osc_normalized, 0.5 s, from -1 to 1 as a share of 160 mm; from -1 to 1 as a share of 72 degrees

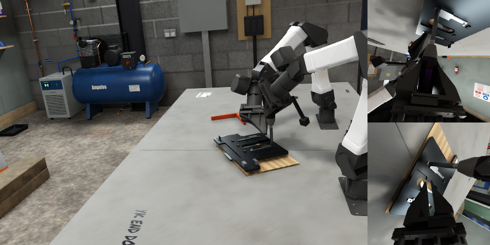R 309 -24 63, 4 70 -72, 11 71 69, 11. L 289 22 145, 50 -60 -63, 77 64 0, 30. Camera 276 1222 540, 25 -91 -32, -97 -23 -10

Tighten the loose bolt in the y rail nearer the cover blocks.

[0.000, 0.000, 0.000, 0.000, 0.000, 0.000, 0.70, -0.001, 0.005, 0.018, -0.005, -0.003, -0.004, 0.47]
